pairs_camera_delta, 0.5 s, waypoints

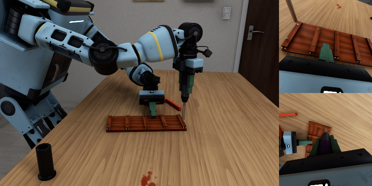R 175 -15 893, 0 95 32, 54 27 -80, 30. L 60 93 995, 6 75 -66, -100 2 -7, 0. Base. Camera 431, 1 -95 -32

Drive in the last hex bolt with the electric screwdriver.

R: position x=+2 y=-27 z=+59 rotation rx=+0.5 ry=+0.0 rz=+0.0 grip=-30 | L: position x=-1 y=+14 z=+8 rotation rx=+2.0 ry=-0.1 rz=+0.6 grip=+1 | base forward=+0 left=+0 turn_left=+0.0
